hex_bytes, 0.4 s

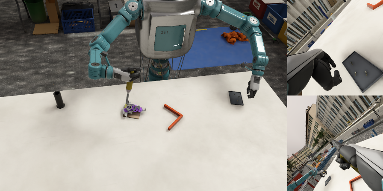R 18 776 912, 85 6 52, 52 1 -85, 0, tips 68 94 80, 22 44 74, 5 39 66. L 687 1066 1041, -2 100 0, 15 0 99, 4, tips 18 -33 106, 18 -61 108, 6 -44 74. Base. Camera 1876, 3 72 69, 100 -4 0

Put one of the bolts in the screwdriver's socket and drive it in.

800800800800800800FFF80080080080080080080080080098999B7F78319E85ACF3D800800800800800800800800800800800800
